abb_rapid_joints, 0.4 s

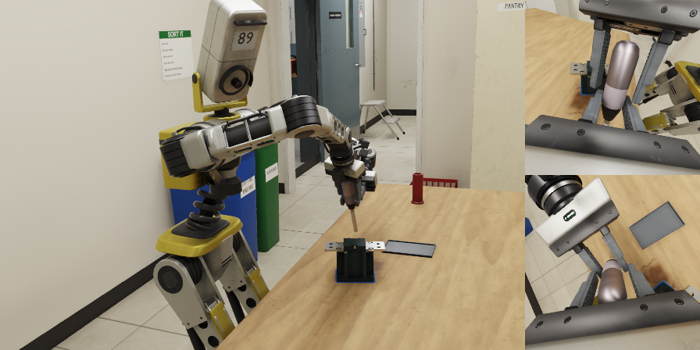R joints 108 -12 -109 88 -73 43 24, 330 222 190, 1 43 -90, 95 -29 -13, 54. L joints 22 84 -46 110 -32 59 -100, 329 231 162, 0 -91 -43, -100 0 0, 34. Torso joints 398. Base. Camera 789 -1313 667, -42 87 -25, 90 42 -6
T_ROB_R: MoveAbsJ [108.0,-12.3,-108.9,87.6,-72.5,43.3,23.6], vmax, fine, tool0;
T_ROB_R: g_MoveTo 53.7;
T_ROB_L: MoveAbsJ [21.9,84.3,-46.0,109.8,-31.6,59.1,-99.7], vmax, fine, tool0;
T_ROB_L: g_MoveTo 34.3;
Set_torso [398.5];
Set_base [0.0,0.0,0.0];

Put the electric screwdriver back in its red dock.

T_ROB_R: MoveAbsJ [109.9,-10.1,-107.4,90.0,-71.6,44.5,23.7], vmax, fine, tool0;
T_ROB_L: MoveAbsJ [21.9,84.4,-45.9,109.9,-31.4,59.2,-99.8], vmax, fine, tool0;
T_ROB_L: g_MoveTo 21.8;
